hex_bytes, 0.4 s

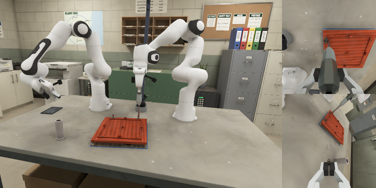R -545 308 1052, 88 44 -18, 21 -70 -68, 2. L -3 242 1033, -1 100 0, -4 0 -100, 34. Camera 494, 1 25 97, 100 -3 0

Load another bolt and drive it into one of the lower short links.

7D5A7F998652A32D75FEE801800800800800800FFF
